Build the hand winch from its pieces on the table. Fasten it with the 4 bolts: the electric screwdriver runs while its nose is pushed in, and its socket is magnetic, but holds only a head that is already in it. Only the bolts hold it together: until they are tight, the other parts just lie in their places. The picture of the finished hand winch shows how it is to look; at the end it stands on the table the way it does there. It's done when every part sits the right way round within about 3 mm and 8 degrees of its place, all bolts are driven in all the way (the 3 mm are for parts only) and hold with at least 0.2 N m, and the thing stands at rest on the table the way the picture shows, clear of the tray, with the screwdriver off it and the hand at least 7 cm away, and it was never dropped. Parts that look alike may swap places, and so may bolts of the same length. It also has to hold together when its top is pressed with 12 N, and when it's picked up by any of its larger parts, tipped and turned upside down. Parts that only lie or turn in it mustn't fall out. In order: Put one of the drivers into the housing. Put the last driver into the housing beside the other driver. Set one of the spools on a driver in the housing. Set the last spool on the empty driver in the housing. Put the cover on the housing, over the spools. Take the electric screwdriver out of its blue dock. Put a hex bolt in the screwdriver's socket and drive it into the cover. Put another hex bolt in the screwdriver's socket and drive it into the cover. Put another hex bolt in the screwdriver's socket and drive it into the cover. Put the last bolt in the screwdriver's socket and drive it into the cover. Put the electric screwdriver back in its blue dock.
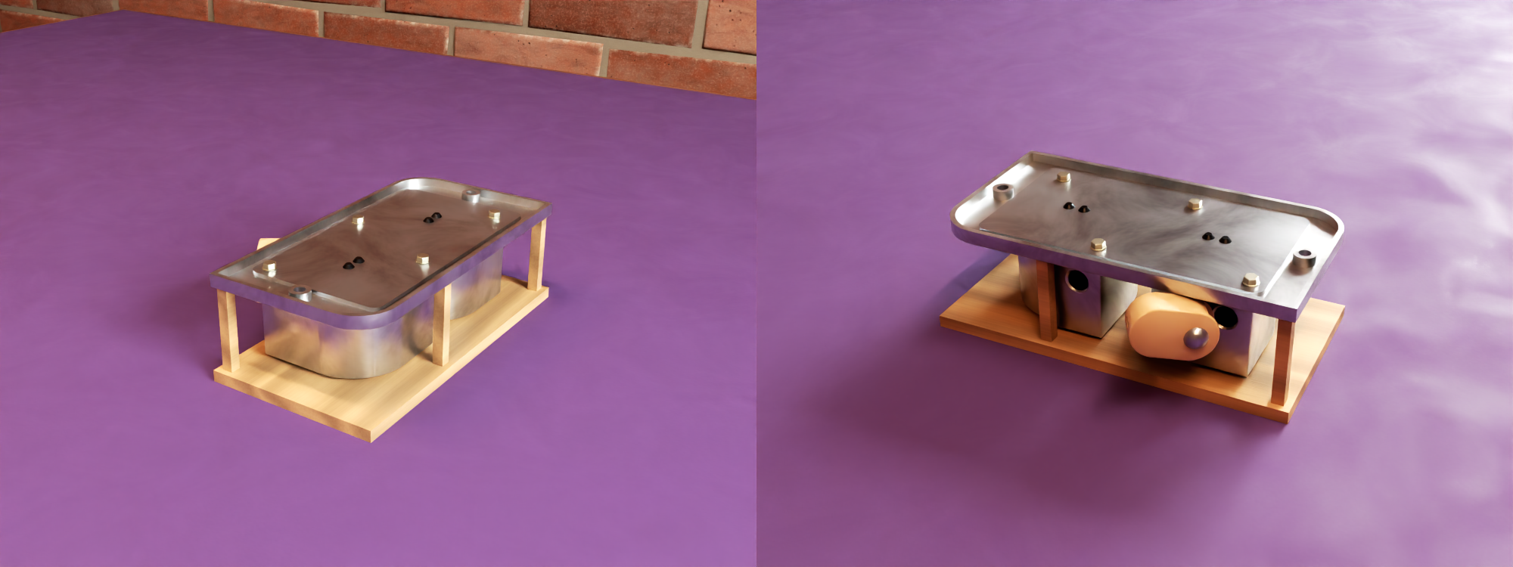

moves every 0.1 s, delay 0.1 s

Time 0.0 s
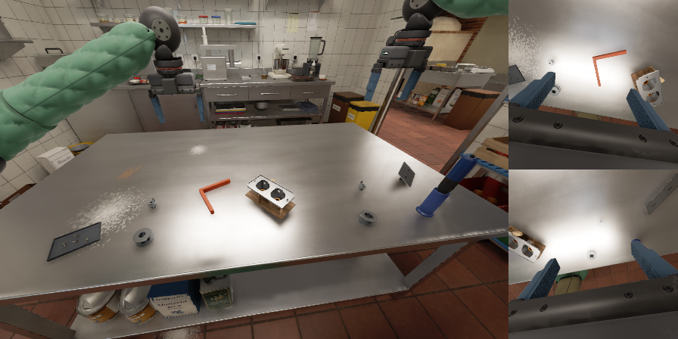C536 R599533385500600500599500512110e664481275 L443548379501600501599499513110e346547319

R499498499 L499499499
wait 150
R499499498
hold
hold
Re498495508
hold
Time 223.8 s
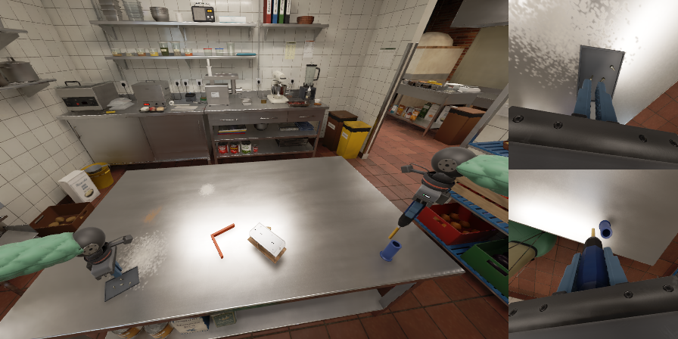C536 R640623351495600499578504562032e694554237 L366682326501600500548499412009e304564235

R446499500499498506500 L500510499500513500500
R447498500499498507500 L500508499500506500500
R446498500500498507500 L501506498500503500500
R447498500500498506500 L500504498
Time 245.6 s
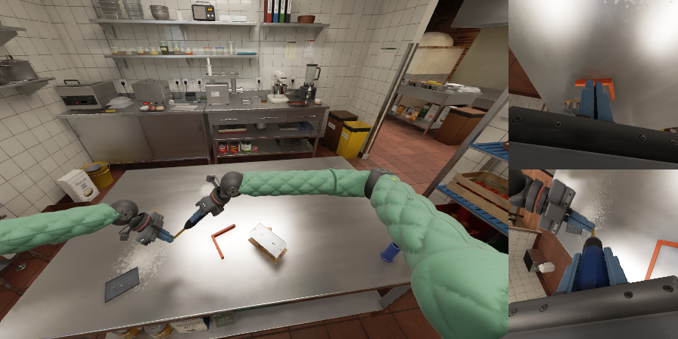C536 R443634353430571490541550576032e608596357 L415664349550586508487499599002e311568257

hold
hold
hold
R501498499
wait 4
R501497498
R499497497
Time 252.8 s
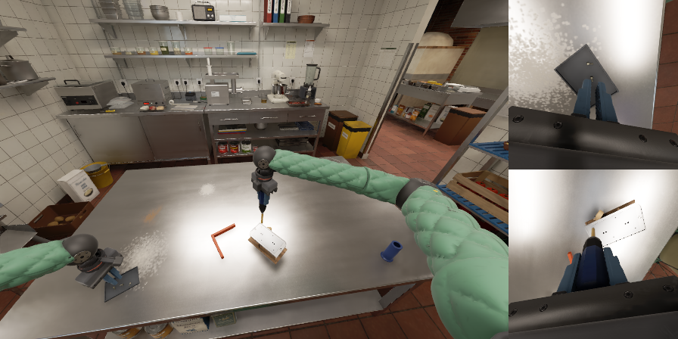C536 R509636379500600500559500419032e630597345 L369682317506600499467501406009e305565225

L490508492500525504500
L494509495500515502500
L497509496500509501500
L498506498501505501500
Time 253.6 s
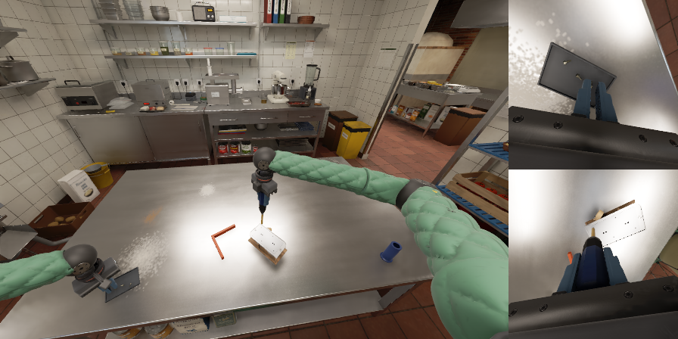C536 R509638379500600500559500419032e631598345 L365689314500600499435499424009e305566225

hold
hold
hold
hold
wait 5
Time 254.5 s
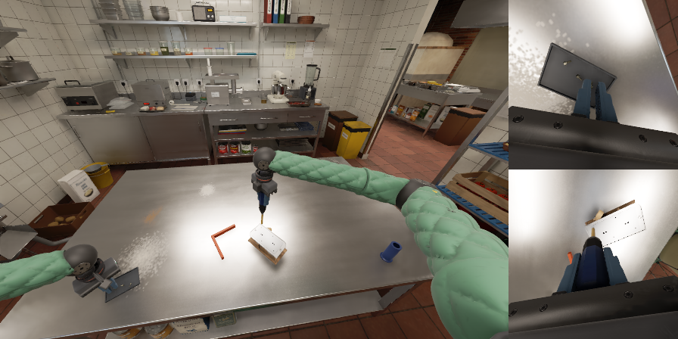C536 R509638379500600500559500419032e631598345 L365689314500600499435499424009e305566225

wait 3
L501500499
L501502499
L501504500
L501504500
L501504500
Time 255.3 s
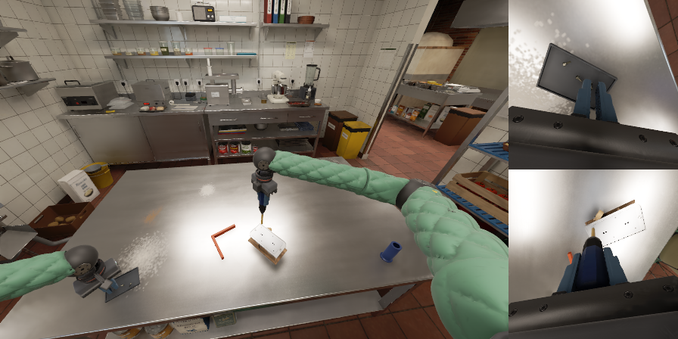C536 R509638379500600500559500419032e631598345 L365691314500600499435499424009e305567226

L501504499
L501504499
L500503499
L500503499
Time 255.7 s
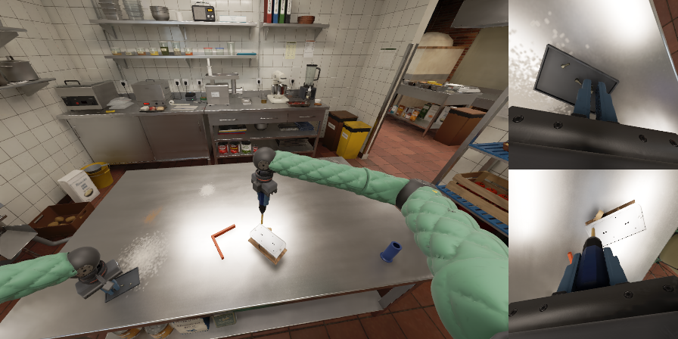C536 R509638379500600500559500419032e631598345 L365693314500600499435499424009e305568227

L501503499
L501502499
L501502499
L501501499
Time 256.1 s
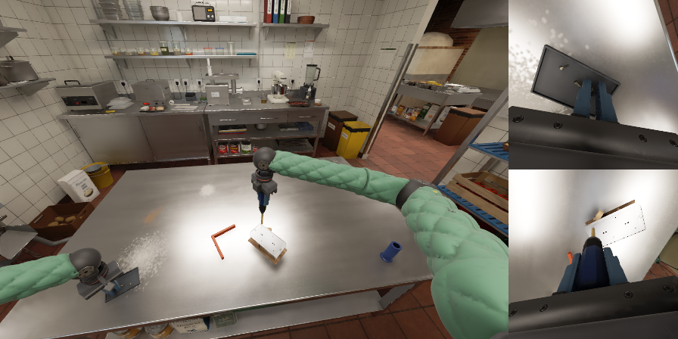C536 R509638379500600500559500419032e631598345 L365695314500600499435499424009e305568228

L501498499
hold
hold
hold
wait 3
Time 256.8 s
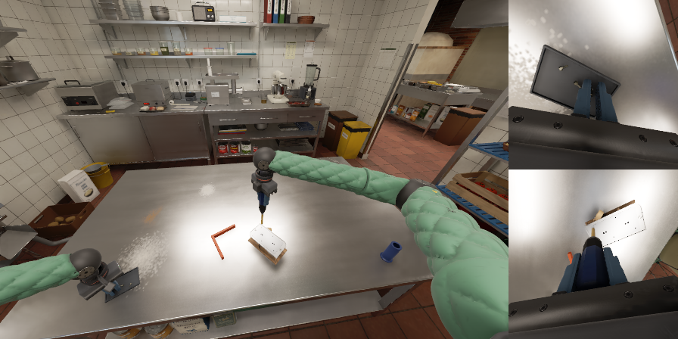C536 R509638379500600500559500419032e631598345 L365696314500600499435499424009e305568228

hold
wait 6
L501499499500500500491
hold
hold
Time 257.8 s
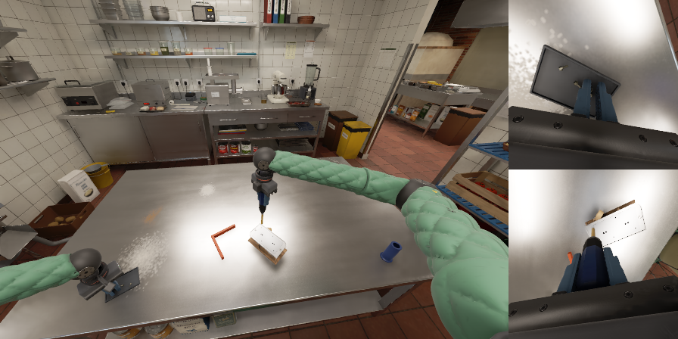C536 R509638379500600500559500419032e631598345 L365696314500600499435499424009e305568228

L501499500
hold
hold
hold
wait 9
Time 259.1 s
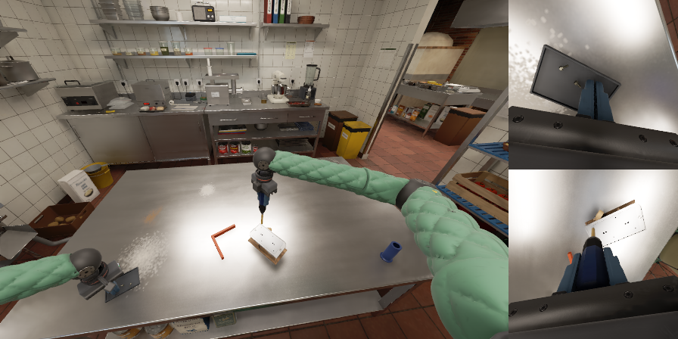C536 R509638379500600500559500419032e630598345 L365696314500600499435499424002e305568229

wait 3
R501499499
R500502498
R500503498
R501503499
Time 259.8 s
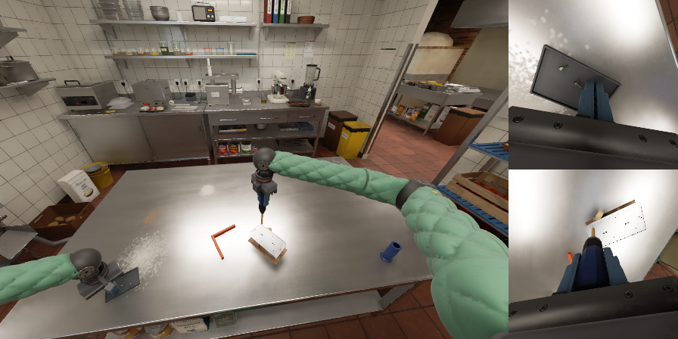C536 R509639379500600500559500419032e630598345 L365696314500600499435499424002e305568229

R501503499
R501503499
R501503499
R501502499
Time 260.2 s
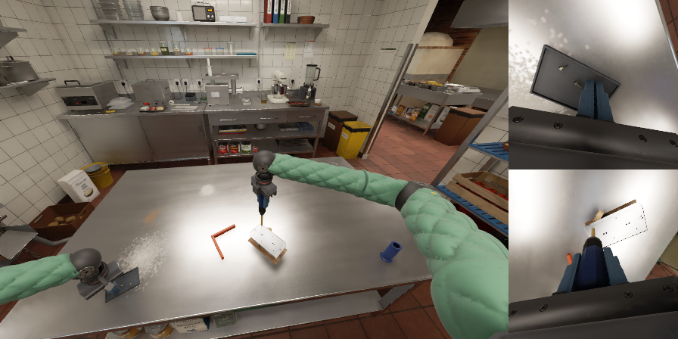C536 R509641379500600500559500419032e630600344 L365696314500600499435499424002e305568229

R501501499
R501500499
R501500499
R501501499
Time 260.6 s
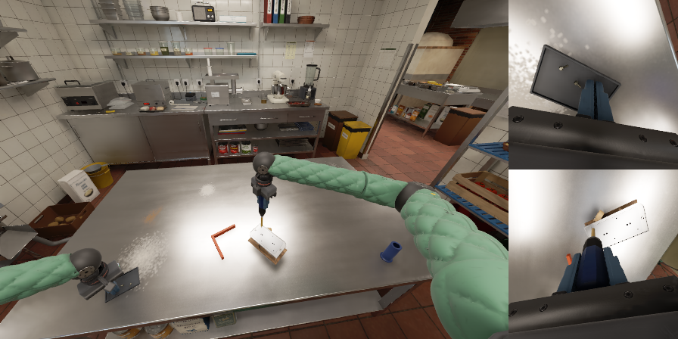C536 R509642379500600500559500419032e630600344 L365696314500600499435499424002e305568229

R501501499
R501501499
R501500499
R501500499
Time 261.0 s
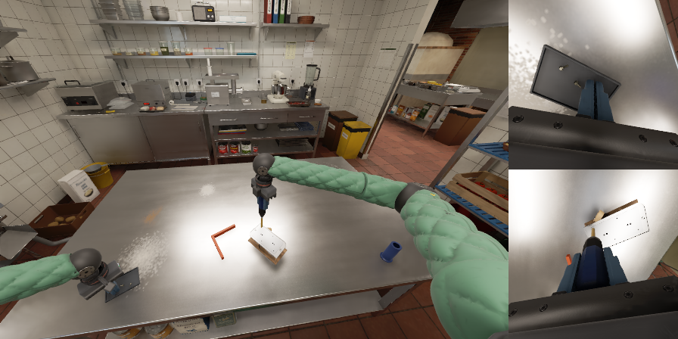C536 R509644379500600500559500419032e630601344 L365696314500600499435499424002e305568229

R501500499
R502500499
R501498499 L501498499
hold
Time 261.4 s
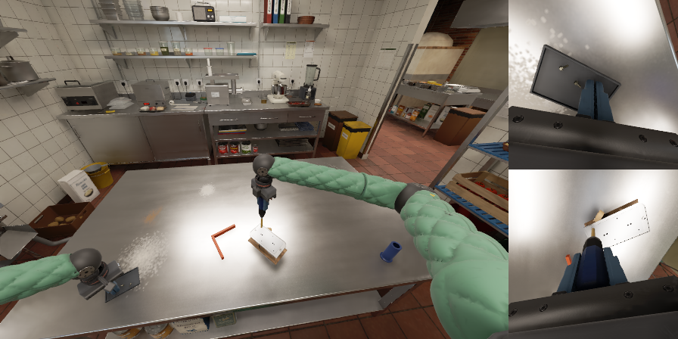C536 R509644379500600500559500419032e630601344 L365696314500600499435499424002e305568229

hold
hold
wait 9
R502500499
R502503499
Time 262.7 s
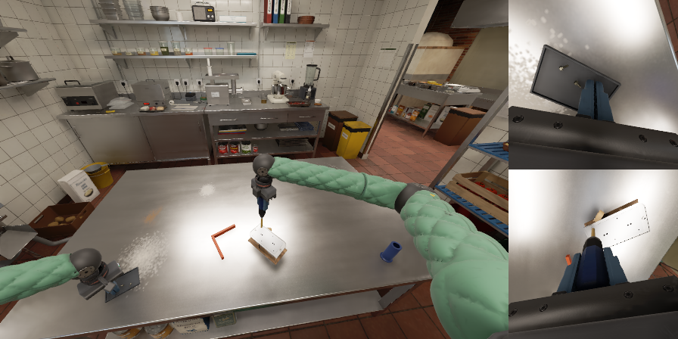C536 R509644379500600500559500419032e630601344 L365696314500600499435499424002e305568229

R502505499
R501505500
R501504500
hold
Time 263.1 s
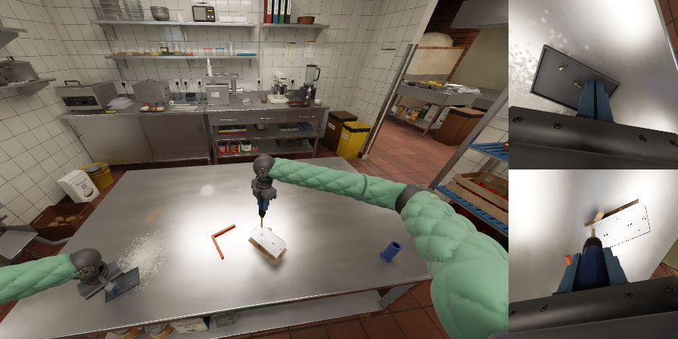C536 R509645379500600500559500419032e630602344 L365696315500600499435500424002e305568229

R502504499
hold
hold
hold
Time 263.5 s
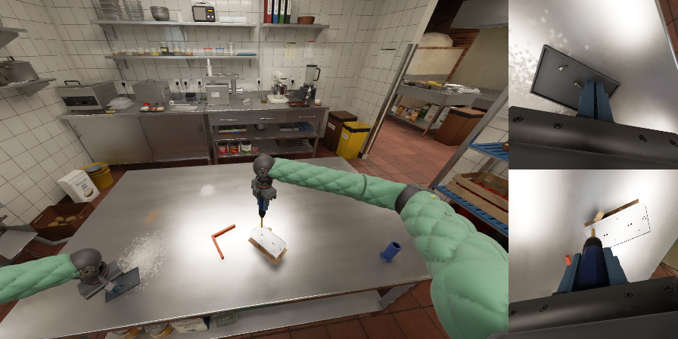C536 R509646379500600500559500419032e631602344 L365696315500600499435499424002e305568229

hold
hold
hold
R501504499
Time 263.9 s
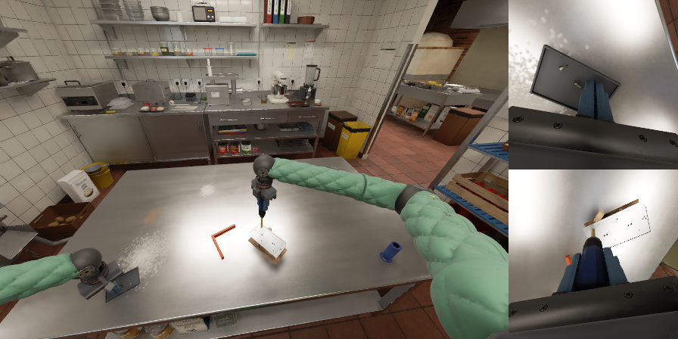C536 R509646379500600500559500419032e631602344 L365696315500600499435499424002e305568229

hold
hold
hold
hold
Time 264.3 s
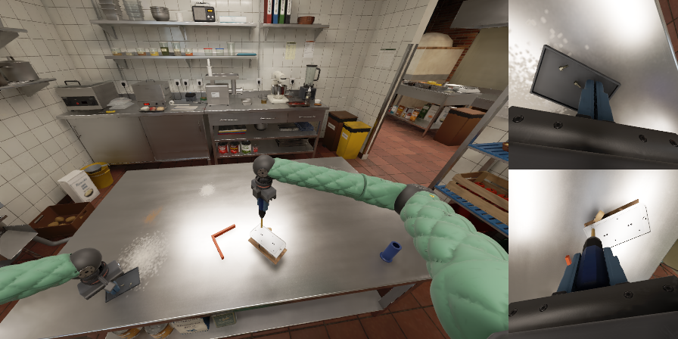C536 R509646379500600500559500419032e630602344 L365696315500600499435499424002e305568229

hold
hold
R502504499
hold
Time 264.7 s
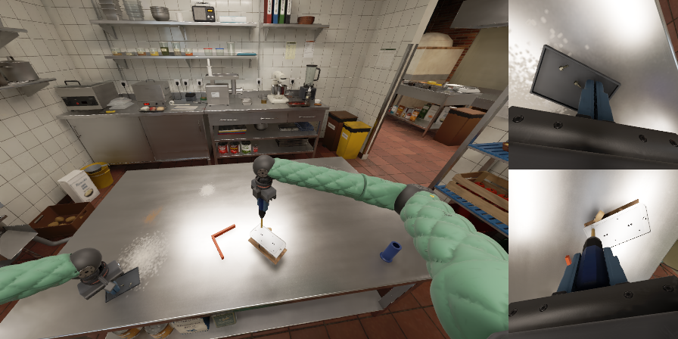C536 R509646379500600500559500419032e630602344 L365696315500600499435499424002e305568229

hold
hold
R501504499
hold
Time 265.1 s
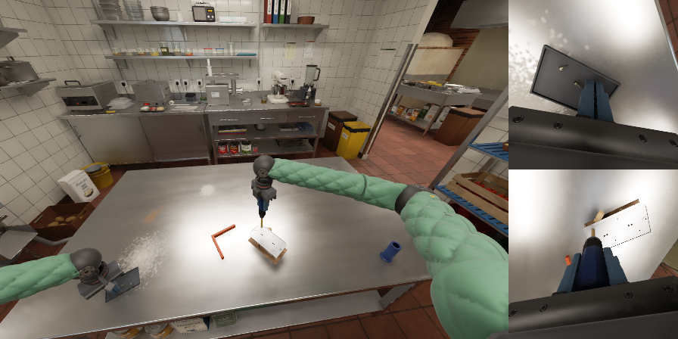C536 R509646379500600500559500419032e631602344 L365696315500600499435499424002e305568229

hold
hold
hold
R502504499
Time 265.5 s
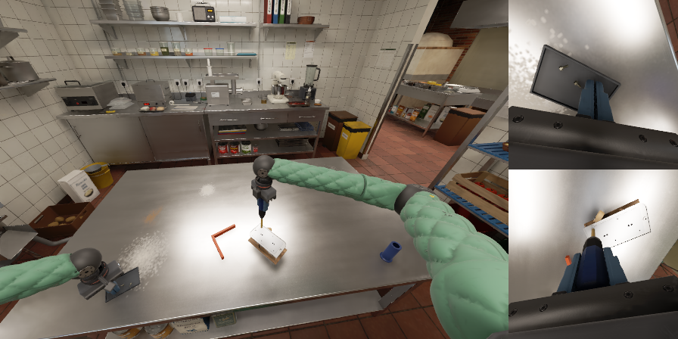C536 R509646379500600500559500419032e630602344 L365696315500600499435499424002e305568229

hold
hold
R501504499
hold
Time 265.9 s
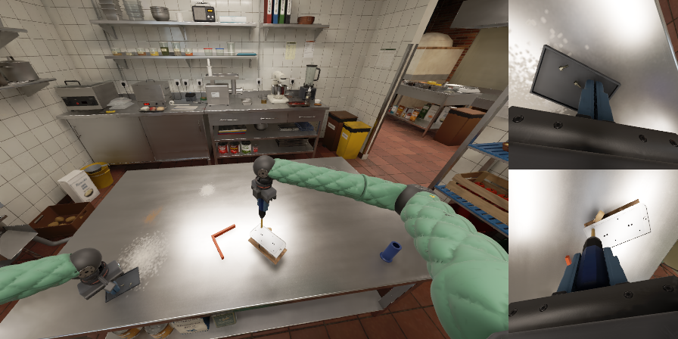C536 R509646379500600500559500419032e631602344 L365696315500600499435499424002e305568229

hold
hold
hold
R502504499
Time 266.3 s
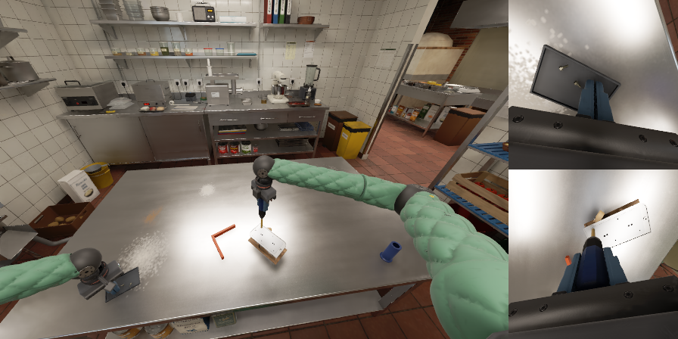C536 R509646379500600500559500419032e630602344 L365696315500600499435499424002e305568229

hold
hold
hold
hold
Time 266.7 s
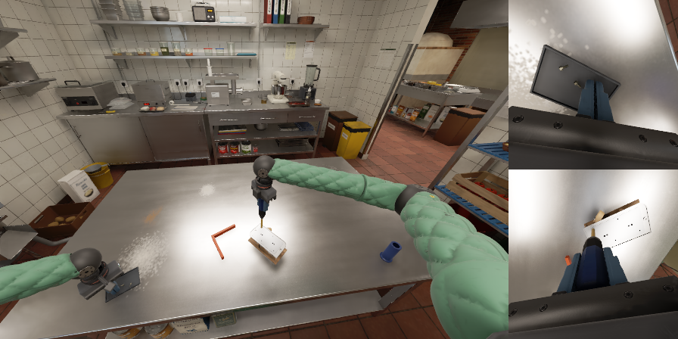C536 R509646379500600500559500419032e631602344 L365696315500600499435499424002e305568229

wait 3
Re462607464
hold
hold
R505505500
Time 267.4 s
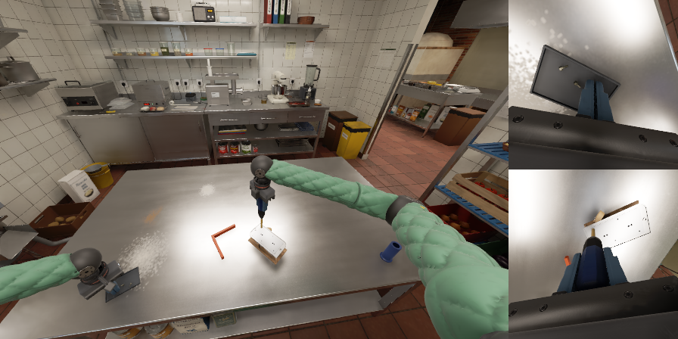C536 R508646379503600501560499420032e624617340 L365696315500600499435499424002e305568229

hold
R501504499
R501502499e500496503 L501496500
R501497499e503487507 L501490500500499500500
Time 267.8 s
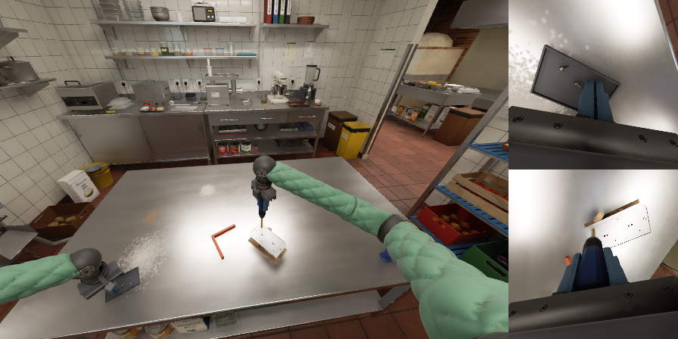C536 R509646379500600500559500419032e622629335 L365696315500600499435499424002e305568229

R500490499e505479511 L503482501500495500500
R499483498501497501500e506473514 L506479502500488498500
R497474497501491504500e507469514 L512481506499475496500
R493469495500485507500e509465514 L518484510499464495500
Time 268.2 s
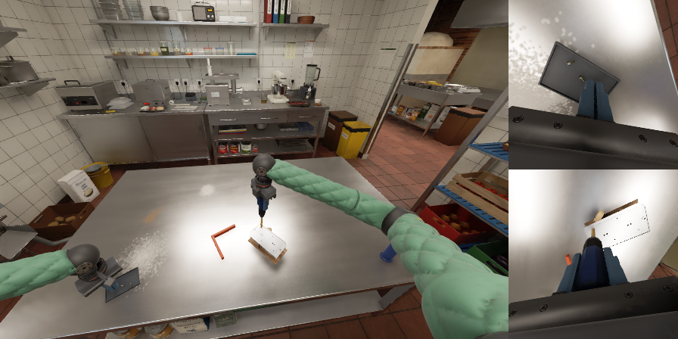C536 R509643379500600501561501420032e625620338 L366690315501600499442500419002e305567226

R489468494500478510500e507471511 L521487513498457495500
R484471493501473512500 L521490513497454494500
R478475491503471513500 L522489514496452493500
R474483488504471513500 L521489514495453493500
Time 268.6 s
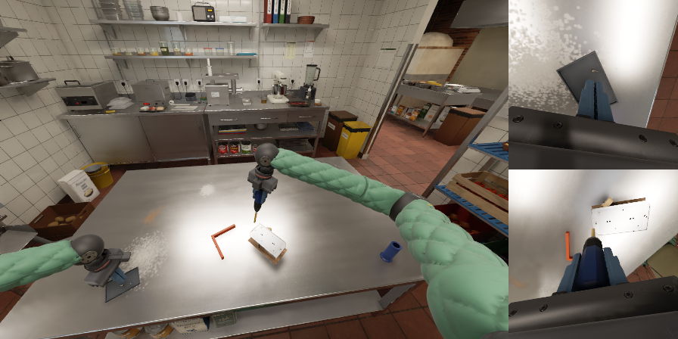C536 R504632377488599499578509438032e628609342 L373685320509600500491500400002e305567230

R470490485506471513500 L521490514494454493500
R466494484507471514500 L522490513493452493500e502501520
R466496484508472514500e483521499 L522489513491453493500
R468497484509473514500 L522488514490454492500
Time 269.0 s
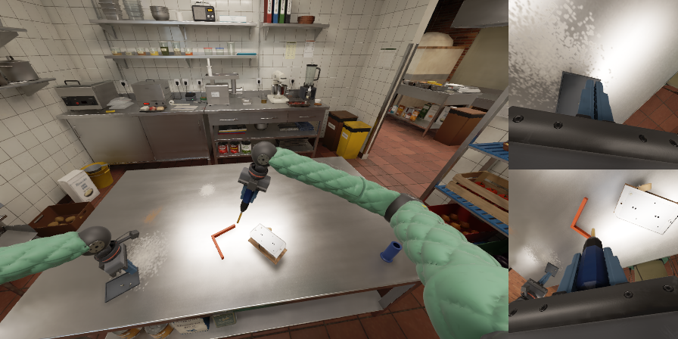C536 R492627372470595497593528478032e625612343 L382681327519598501558490419002e306568235

R467497484511473514500 L523489514489454492500
R468497484512474514500 L522489514488454492500
R467496484513475515500 L522488514487454492500
R468496485514476515500 L521489513486454492500
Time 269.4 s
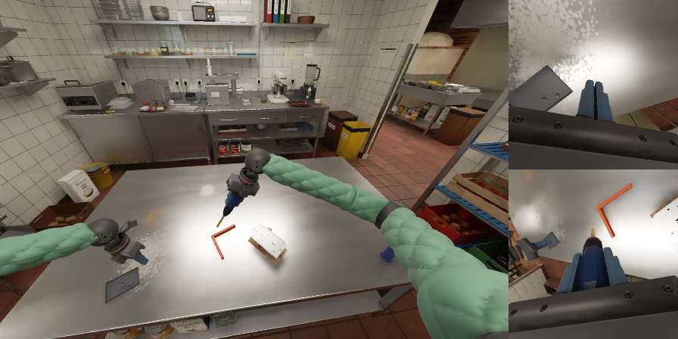C536 R475626364451587494583549527032e619620341 L392676334530595503595471487002e307568241

R469496485515477514500 L521489514485456492500
R469497485515479514500 L522489514484456492500
R473499487513482512500 L522489514483456492500e504502520
R477502489510487509500 L522489514482456491500
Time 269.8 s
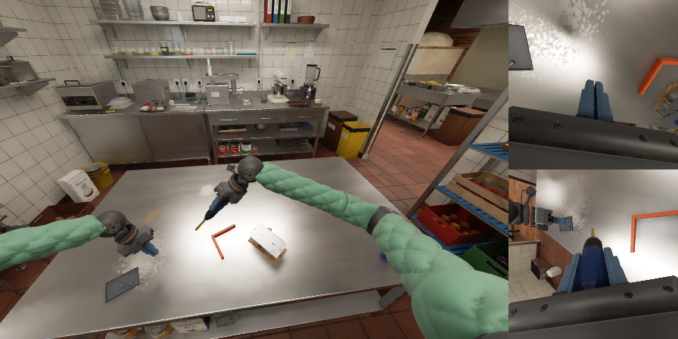C536 R461625358436576492556554563032e613626341 L401672340539592505576465556002e308570247

R482505492507492506500 L522488513481457491500
R487506495504496503500 L521488513480459492500
R491505497502498502500 L520489512481463492500e505502519
R494504498 L517491510484469493500
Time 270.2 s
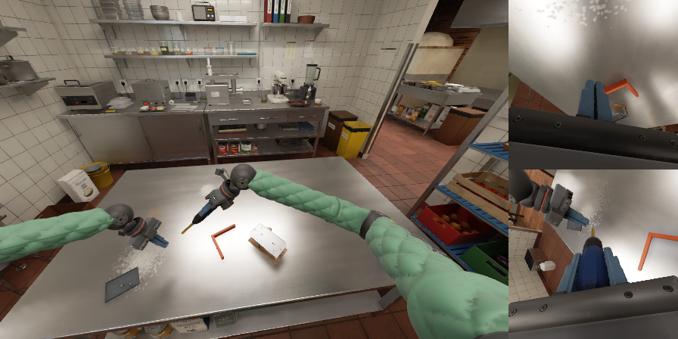C536 R452627354431571490542551576032e608631340 L409668345546589507528479594002e310571253

R498502498 L510494506490480496500
R499500498 L505496502495490498500
L503497500498496499500
hold
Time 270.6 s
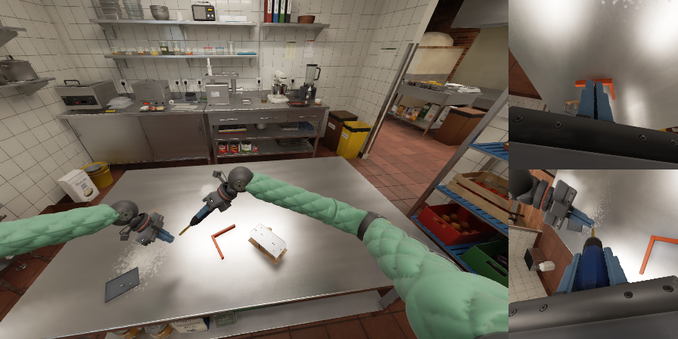C536 R450630354430571490540550576032e606632340 L415665349551586508488498599002e310571256

R501498499
hold
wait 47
R501498499
R498498499
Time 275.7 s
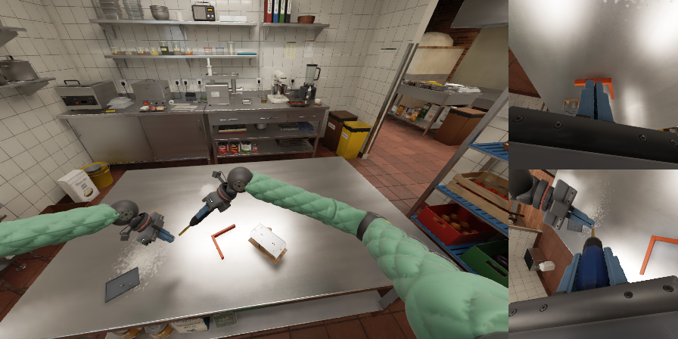C536 R449630354430571490540550576032e606632340 L415665350551586508487499599002e310571256

R496499499
R496499500
R497500500
R497500499
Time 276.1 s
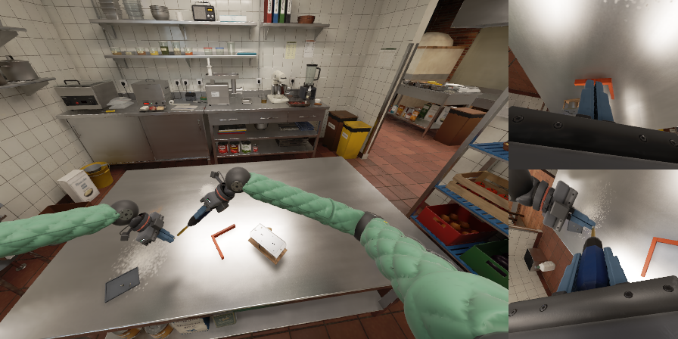C536 R447630354430571490540550576032e604632340 L415665350551586508487499599002e311571256

R497501498
R497502498
R498502499
R498501499
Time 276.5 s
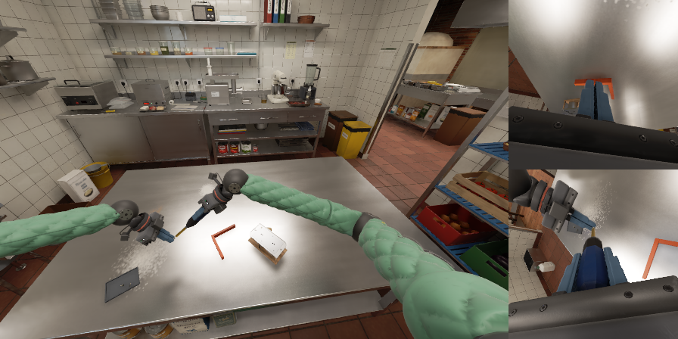C536 R446632354430571490540550577032e603633340 L415665349551586508486499599002e311571256

R497501499
R498501499
R498501499 L501498499
R499500498
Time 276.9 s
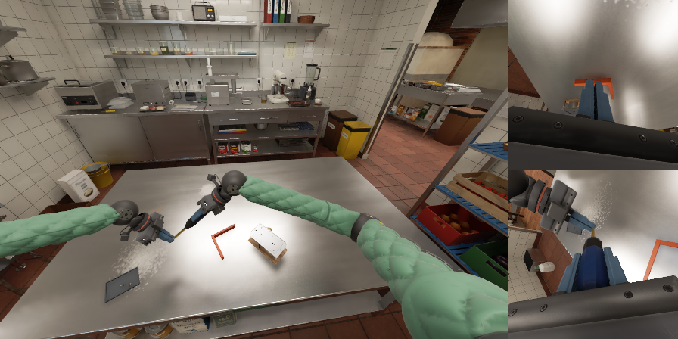C536 R444633354430571490540550576032e601634340 L415665350551586508487499599002e311571256

R499499498
R500499499 L501498499
R500499499
R500499499
